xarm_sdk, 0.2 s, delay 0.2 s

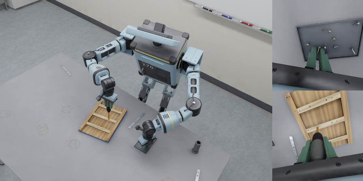R 533 -125 931, 0 0 -100, 0 -100 0, 31. L 591 206 775, 0 0 -100, -90 43 0, 9. Base. Camera 1486 517 2212, -65 -30 -70, -48 87 7
right.set_servo_cartesian([533.3, -124.7, 931.4, -179.9, 0.2, 0.0])
right.set_gripper_position(237)
left.set_servo_cartesian([590.5, 206.4, 775.1, 180.0, -0.3, -115.3])
left.set_gripper_position(70)
base.move(0.0, 0.0, 0.0)

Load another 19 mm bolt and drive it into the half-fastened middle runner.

right.set_servo_cartesian([533.4, -124.7, 929.1, -179.8, 0.3, 0.0])
right.set_gripper_position(0)
left.set_servo_cartesian([590.9, 206.5, 774.7, 179.9, -0.3, -115.3])
left.set_gripper_position(74)
base.move(0.0, -0.1, 0.0)
